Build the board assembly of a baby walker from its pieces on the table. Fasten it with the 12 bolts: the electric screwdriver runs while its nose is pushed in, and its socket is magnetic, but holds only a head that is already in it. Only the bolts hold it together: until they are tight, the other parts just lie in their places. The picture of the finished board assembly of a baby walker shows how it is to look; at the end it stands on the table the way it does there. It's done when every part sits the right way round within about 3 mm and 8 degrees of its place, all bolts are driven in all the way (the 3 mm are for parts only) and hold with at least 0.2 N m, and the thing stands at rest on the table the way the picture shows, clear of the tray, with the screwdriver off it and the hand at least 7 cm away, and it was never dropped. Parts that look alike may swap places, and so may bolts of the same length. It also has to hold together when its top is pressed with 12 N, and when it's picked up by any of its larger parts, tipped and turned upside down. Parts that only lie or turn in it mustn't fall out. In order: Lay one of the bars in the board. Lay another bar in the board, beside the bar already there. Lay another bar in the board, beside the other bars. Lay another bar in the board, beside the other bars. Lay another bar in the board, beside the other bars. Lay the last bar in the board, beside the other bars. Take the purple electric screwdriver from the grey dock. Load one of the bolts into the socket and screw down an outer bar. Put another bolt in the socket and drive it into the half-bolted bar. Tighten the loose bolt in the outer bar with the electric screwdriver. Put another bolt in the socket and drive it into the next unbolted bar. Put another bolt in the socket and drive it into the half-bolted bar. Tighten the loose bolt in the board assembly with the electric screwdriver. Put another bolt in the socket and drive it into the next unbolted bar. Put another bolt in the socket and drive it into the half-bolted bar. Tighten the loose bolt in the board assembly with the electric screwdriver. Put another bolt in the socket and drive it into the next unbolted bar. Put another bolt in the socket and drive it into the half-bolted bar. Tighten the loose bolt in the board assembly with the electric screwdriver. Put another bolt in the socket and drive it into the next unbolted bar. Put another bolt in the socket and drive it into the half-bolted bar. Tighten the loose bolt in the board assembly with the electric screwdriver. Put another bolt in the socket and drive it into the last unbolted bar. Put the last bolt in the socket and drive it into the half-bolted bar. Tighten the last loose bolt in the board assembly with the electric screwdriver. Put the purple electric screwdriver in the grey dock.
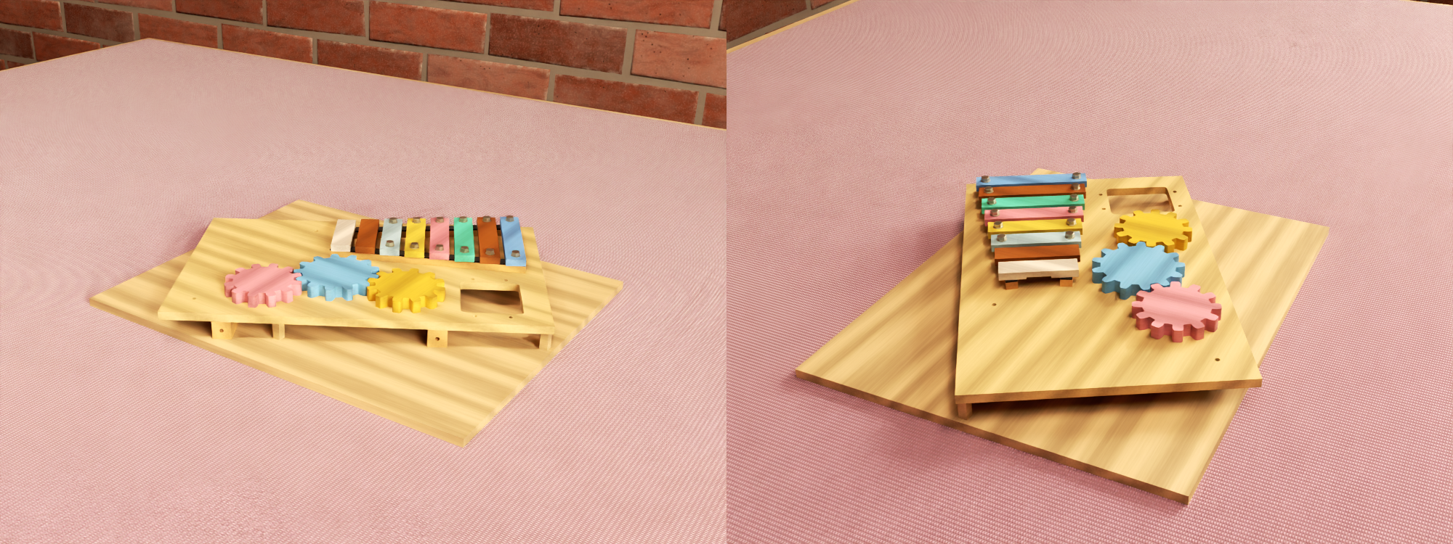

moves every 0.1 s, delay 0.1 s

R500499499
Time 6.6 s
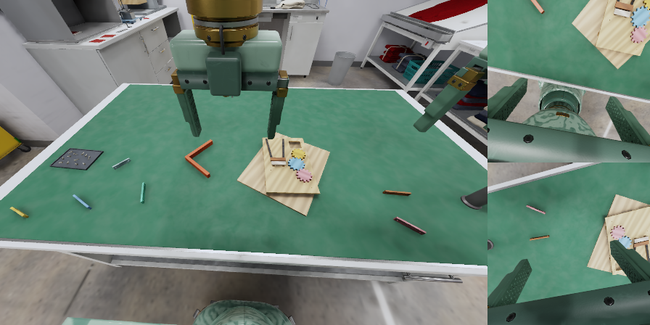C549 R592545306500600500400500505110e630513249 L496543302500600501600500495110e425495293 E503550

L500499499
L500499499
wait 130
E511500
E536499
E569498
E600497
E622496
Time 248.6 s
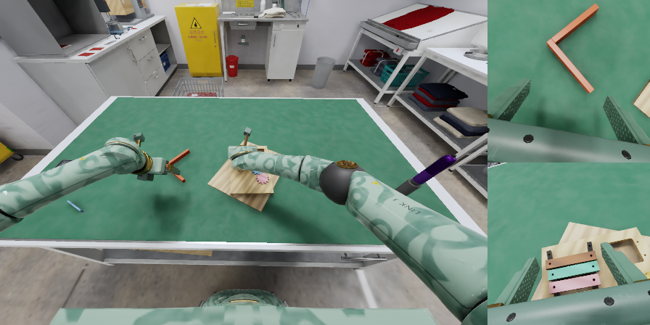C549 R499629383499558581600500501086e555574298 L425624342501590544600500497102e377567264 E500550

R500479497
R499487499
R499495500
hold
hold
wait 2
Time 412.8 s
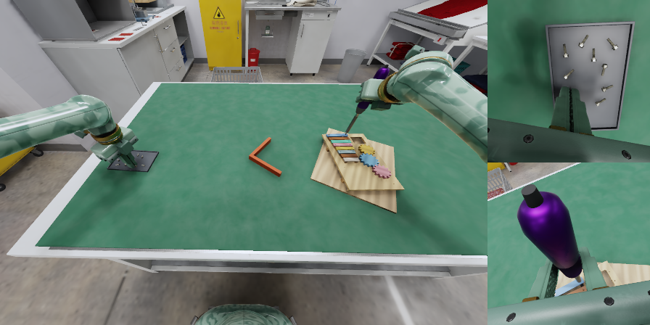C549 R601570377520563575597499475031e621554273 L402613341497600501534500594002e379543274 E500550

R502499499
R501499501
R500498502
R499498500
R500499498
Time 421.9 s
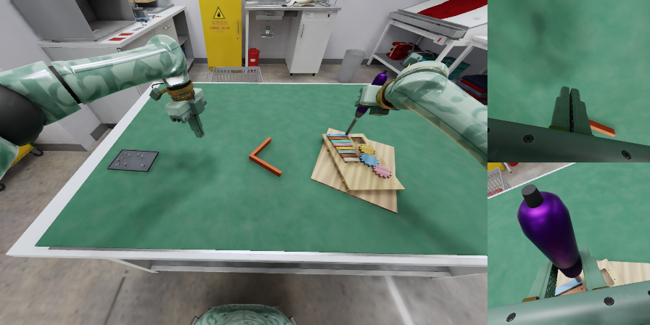C549 R602573376520562576597500475031e622555271 L465587352515599493541500591002e413532298 E500550

R500504500
hold
hold
hold
R500503499
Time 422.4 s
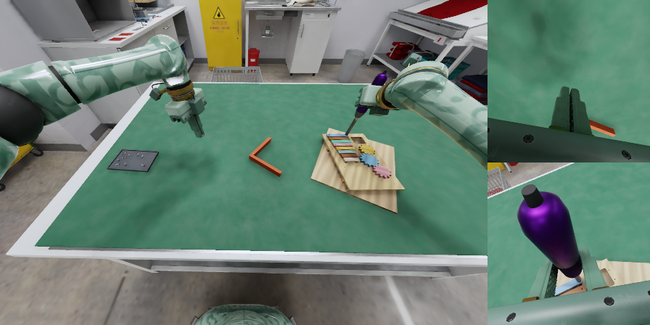C549 R602573376520562576597500475031e622555271 L465587352515599493541500591002e413532298 E500550

hold
R500503499
R500503500499500500500
hold
hold
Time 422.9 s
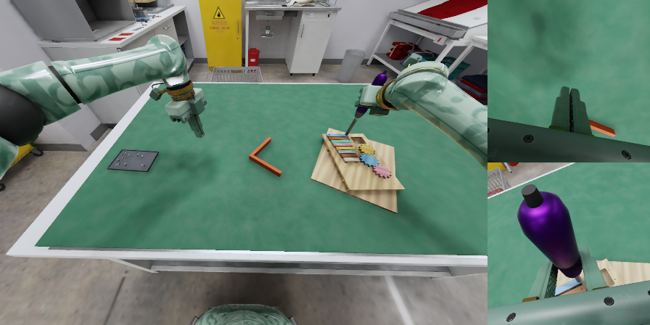C549 R602573376519562576597500475031e622555271 L465587352515599493541500591002e413532298 E500550

R499503499
hold
hold
hold
hold
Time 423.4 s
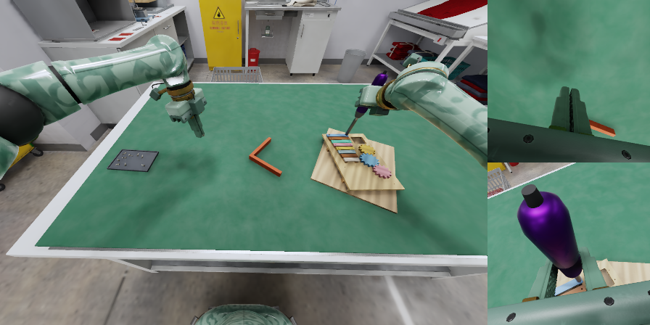C549 R602573376520562576597500475031e622555271 L465587352515599493541500591002e413532298 E500550

hold
R500502500499498500500
R500499501499496500500
R501490501
R501482500
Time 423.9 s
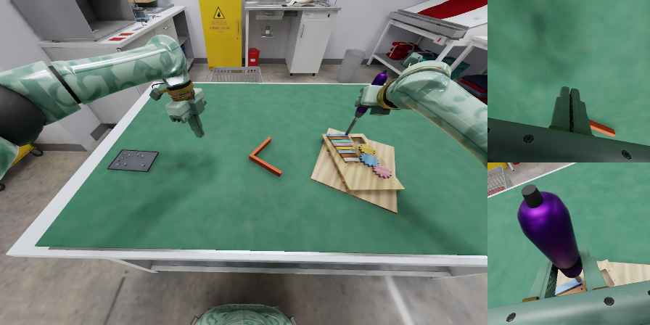C549 R602573376517562576598500478031e623555271 L465587352515599493541500591002e413532298 E500550

R501481499
hold
hold
hold
hold
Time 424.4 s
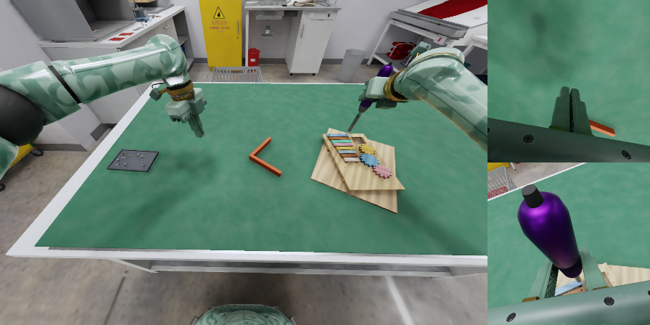C549 R602568376517563576598499479031e622553271 L465587352515599493541500591002e413532298 E500550

hold
R499498499
hold
hold
R500498499
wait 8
R498498499
R489499499
R478499499500501500500
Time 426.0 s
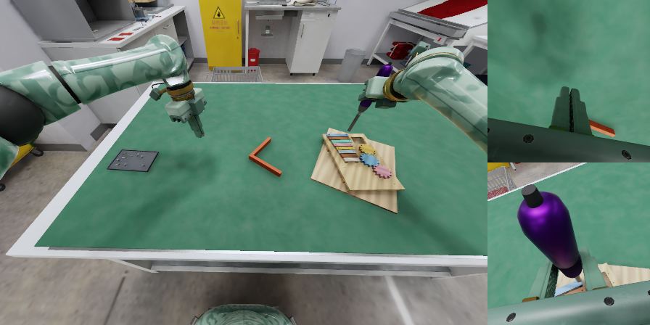C549 R601568376517563576598499479031e622553271 L465587352515599493541500591002e413532298 E500550

R468499498500502500500
R465500497500502500500
R472504498500502500500
R483506499
R492505499
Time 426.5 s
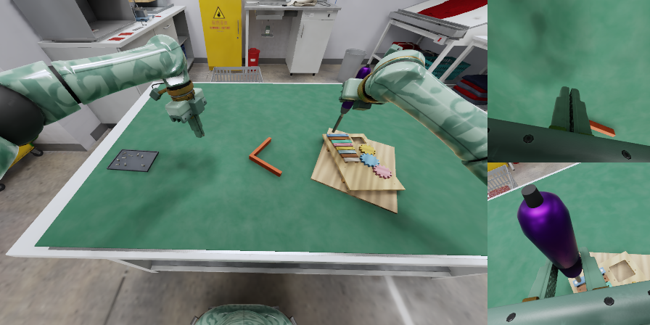C549 R586570376519563575597500475031e616555278 L465587352515599493541500591002e413532298 E500550

hold
hold
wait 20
R499499499
R499501499
R500501498
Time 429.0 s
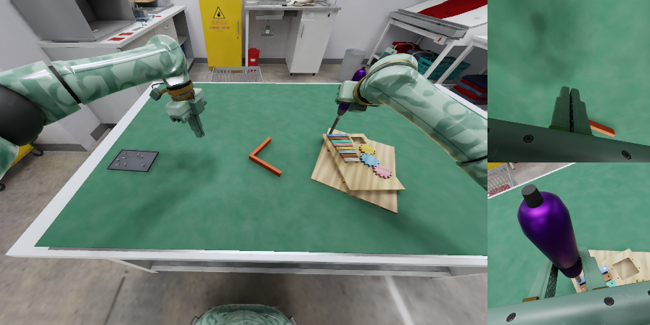C549 R585571376519563575597500476031e616556278 L465587352515599493541500591002e413532298 E500550

hold
hold
R500498500
R499498501
R497498500
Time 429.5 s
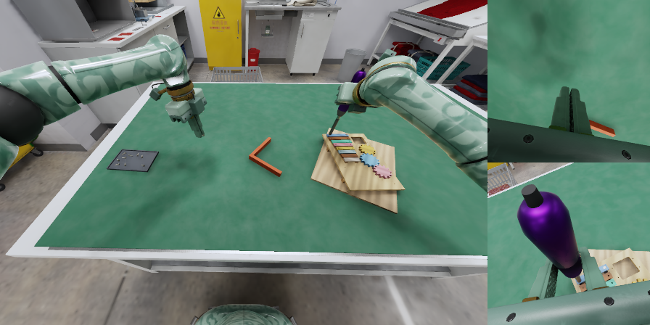C549 R585571376519563575597500476031e615556278 L465587352515599493541500591002e413532298 E500550

R498498498
R499499497
R502499498
R503499499
R501499500
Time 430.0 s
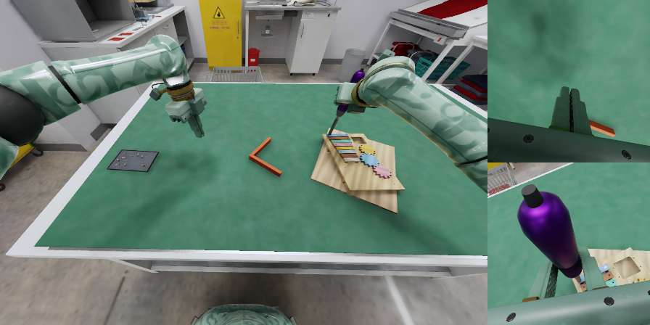C549 R585572376519563575597500476031e616556278 L465587352515599493541500591002e413532298 E500550

R499499501
R498499500
R499499498
R499499498501500500500
R500500498
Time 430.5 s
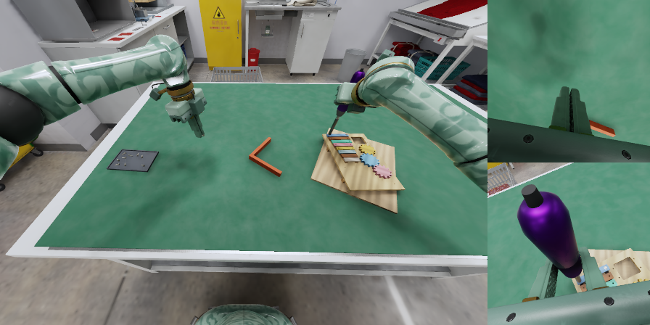C549 R585572376519563575597499476031e615556278 L465587352515599493541500591002e413532298 E500550

R500501498
R500503498
R500504498
R500504499
hold
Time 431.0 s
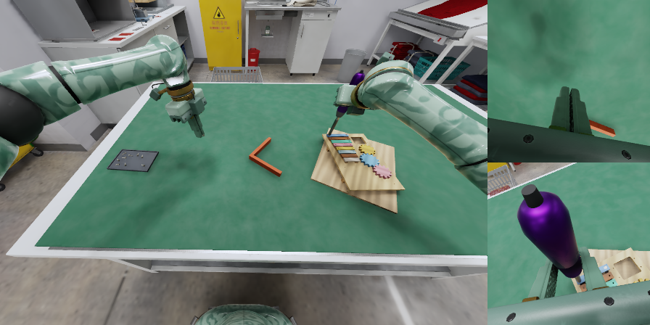C549 R585572376519562576597500476031e616557278 L465587352515599493541500591002e413532298 E500550

R500503500
hold
hold
hold
hold
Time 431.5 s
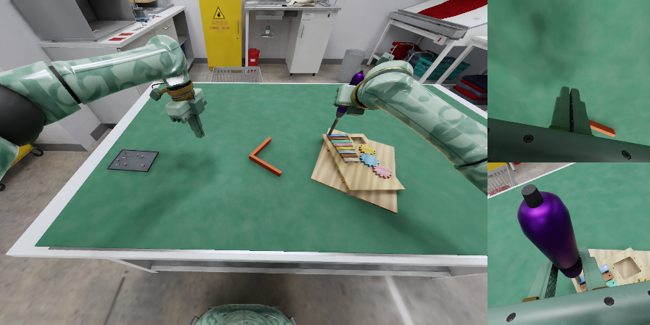C549 R585573376519562576597500476031e616557278 L465587352515599493541500591002e413532298 E500550

hold
hold
R500503500
hold
hold
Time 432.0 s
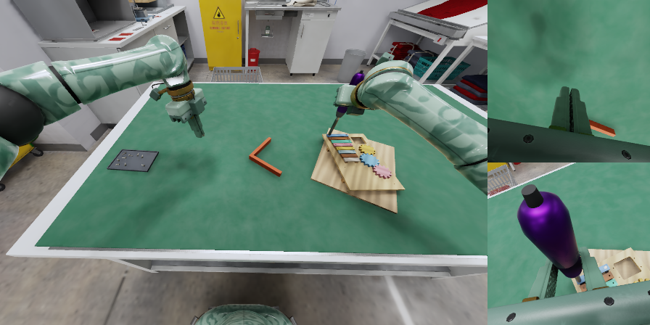C549 R585573376519562576597500476031e616557278 L465587352515599493541500591002e413532298 E500550

hold
hold
hold
hold
R500503500
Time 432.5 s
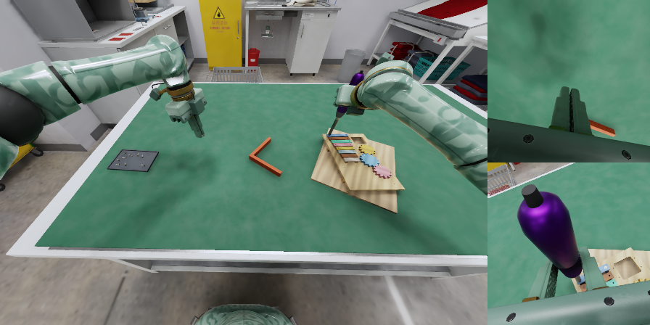C549 R585573376519562576597500476031e616557278 L465587352515599493541500591002e413532298 E500550

hold
R500504500
hold
hold
hold
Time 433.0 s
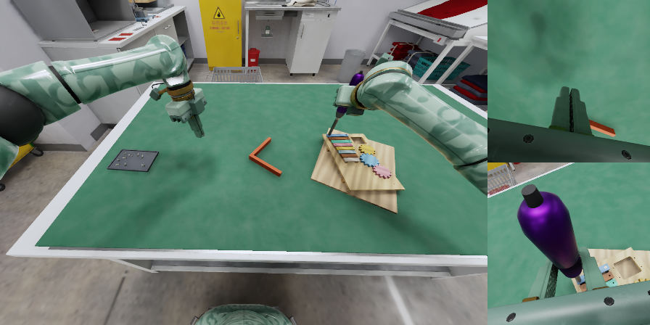C549 R585573376519562576597500476031e616557278 L465587352515599493541500591002e413532298 E500550

R499503499
hold
R499503500
hold
hold
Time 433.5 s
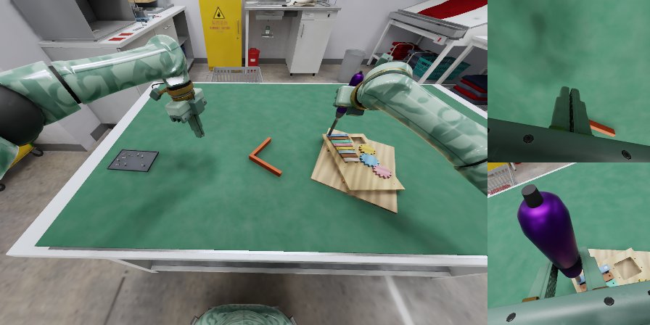C549 R585573376519562576597499476031e616557278 L465587352515599493541500591002e413532298 E500550

hold
hold
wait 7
R500502501499498501500
R500500501499496501500
R500491501
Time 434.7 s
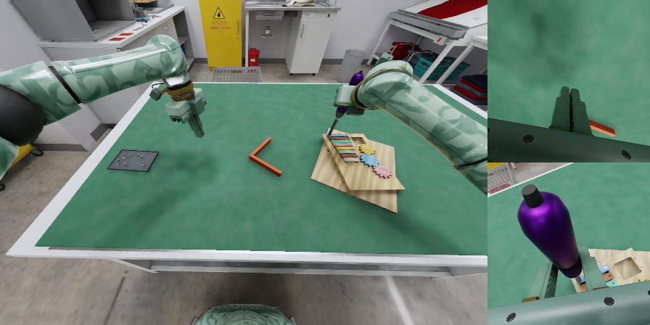C549 R585573376518563576597499477031e616557278 L465587352515599493541500591002e413532298 E500550

R499482501
R499480500
R499491498501500500500
hold
hold
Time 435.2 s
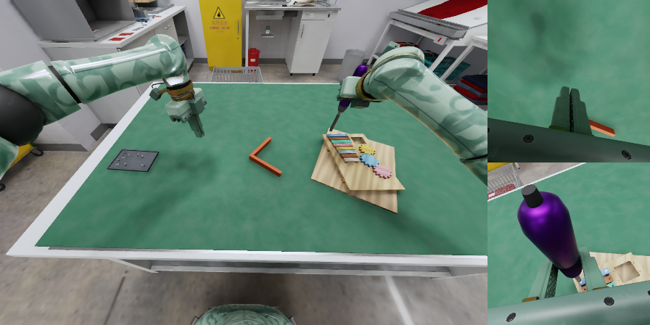C549 R585568376516563576598500479031e616555278 L465587352515599493541500591002e413532298 E500550

R500498499
hold
hold
hold
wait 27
R498493498500500501500
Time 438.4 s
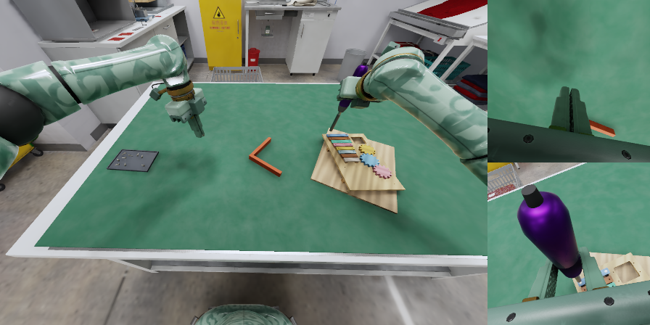C549 R585568376516563576598500479031e616555278 L465587352515599493541500591002e413532298 E500550

R493484495499502503500
R483476490497505506500
R468474484495508511500
R458476479494511516500e483482518
R454479475494513518500
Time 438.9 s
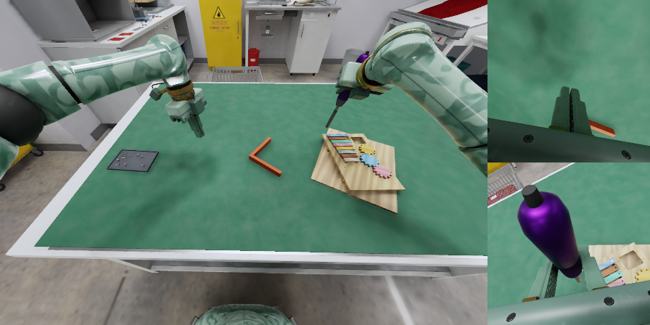C549 R575558371514569571595512470031e611549284 L465587352515599493541500591002e413532298 E500550

R453482472494513519500
R452488472495513520500
R451493472497513521500
R450499473499513521500
R449504473500514521500
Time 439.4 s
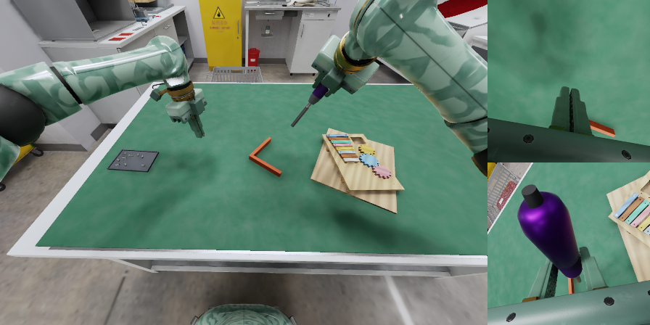C549 R551552359504577564577538449031e604543290 L465588353515599493541500591002e413532298 E500550

R449507474502514521500
R451511476504513520500
R453516477505512519500
R456520479506511518500e477518509
R458524481507511517500
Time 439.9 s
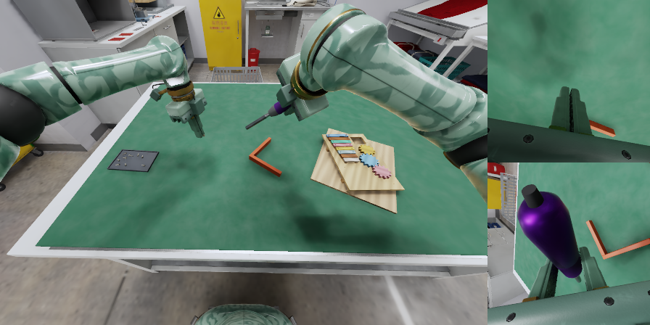C549 R524558345492573568542565436031e595544295 L465588353515599493541500591002e413532298 E500550

R461527484507511515500
R463526485507509513500
R467522490505506509500
R473515500503503504500
R482508505
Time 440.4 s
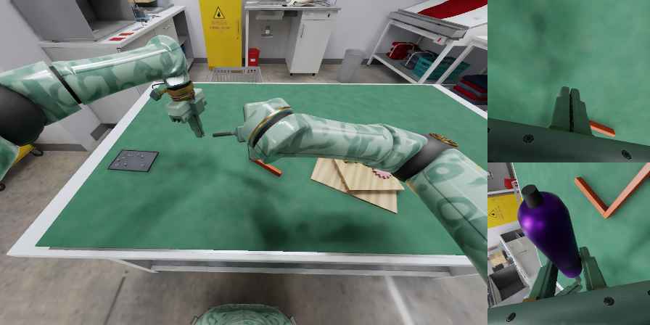C549 R503572338488561579511580440031e580556299 L465588353515599493541500591002e413532298 E500550

R492502503
hold
L500498499
hold
hold
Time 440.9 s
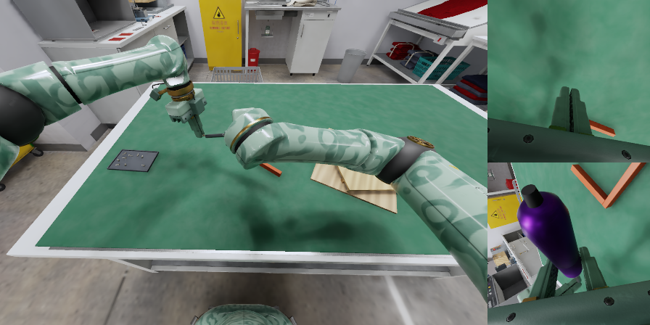C549 R498574339488560579510580441031e575558299 L465587353515599493541500591002e413532298 E500550

hold
hold
hold
L500500499
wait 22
R498499500
R496500503
R494499503 L500498499
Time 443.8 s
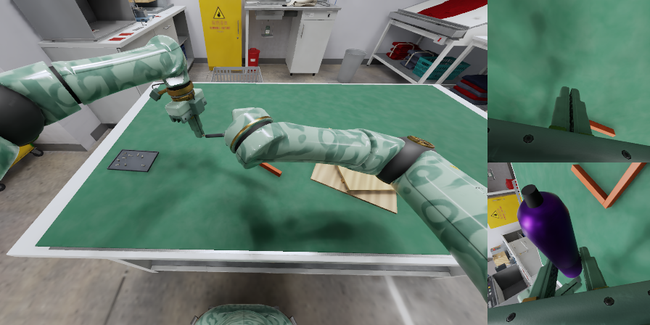C549 R498575340488560579510580441031e574558300 L465588353515599493541500591002e413532298 E500550

R495498502
R497498501
R500500502
R501501501500500501500
R501502498 L500500499
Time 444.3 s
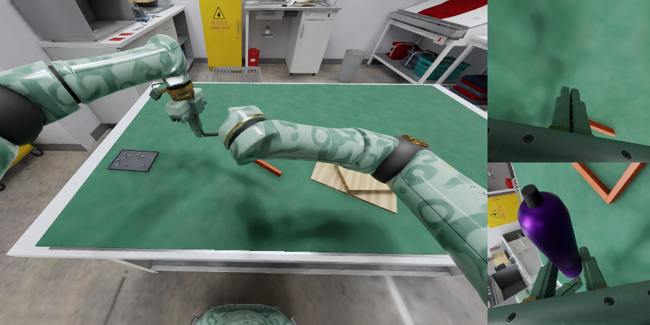C549 R496575341487560579510580441031e574558300 L465587353516599494541499591002e413532298 E500550

R500500497 L500500499
R498498497
R499496499500500499500
R499497500
R500498501
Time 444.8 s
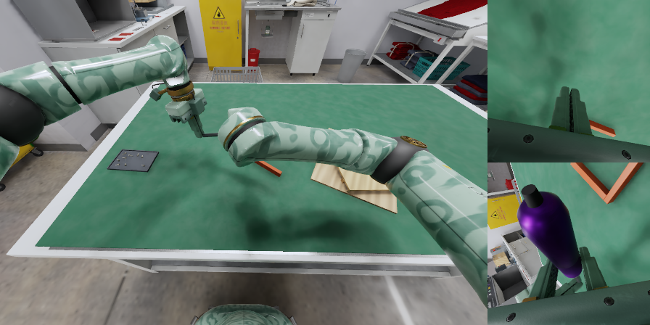C549 R496575341489560579510580441031e573558300 L465587352515599493541500591002e413532298 E500550

R501500500
R501501499
R500500498
R499498499
R499496500
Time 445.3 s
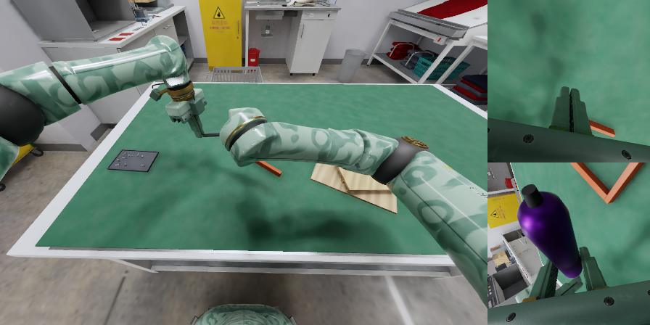C549 R496575341488560579510580441031e573558300 L465588352515599493541500591002e413532298 E500550

hold
R500499500
hold
hold
hold
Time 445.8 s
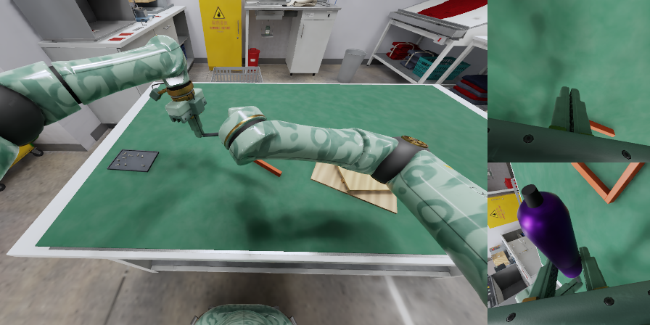C549 R496575341488560579510580441031e573558300 L465588353515599493541500591002e413532298 E500550

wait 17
R501499499
hold
R502499498
hold
hold
L499498500
